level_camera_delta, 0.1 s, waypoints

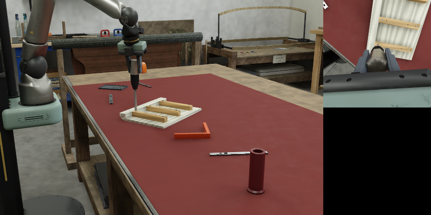R -116 284 1571, 7 98 21, 94 0 -34, 33. Base. Camera 496, 0 28 96, 100 2 0

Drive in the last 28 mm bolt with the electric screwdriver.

R499503499500500499468 B500500500
